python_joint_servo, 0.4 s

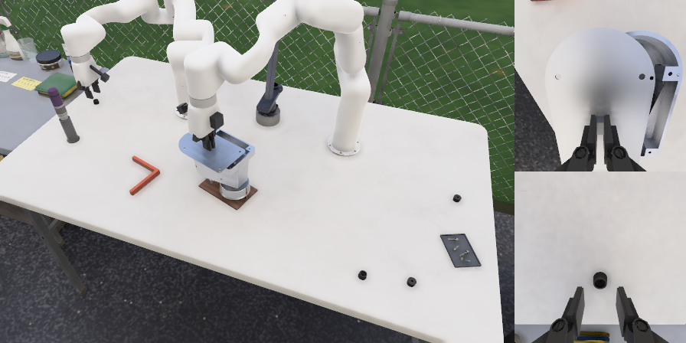R joints 21 -71 -89 131 -75 78 -119, 146 -746 65, 0 0 -100, 100 0 0, 40. L joints 71 16 -32 98 9 69 -71, 457 -38 235, -1 0 -100, -95 31 1, 7. Camera 1255 409 1010, -66 -24 -71, -34 94 0
right.servo_j([0.370, -1.234, -1.561, 2.287, -1.304, 1.361, -2.084])
right.gripper.move(0.040)
left.servo_j([1.233, 0.274, -0.551, 1.718, 0.154, 1.198, -1.240])
left.gripper.move(0.007)

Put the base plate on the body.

left.servo_j([1.242, 0.253, -0.550, 1.745, 0.143, 1.189, -1.228])
left.gripper.move(0.000)
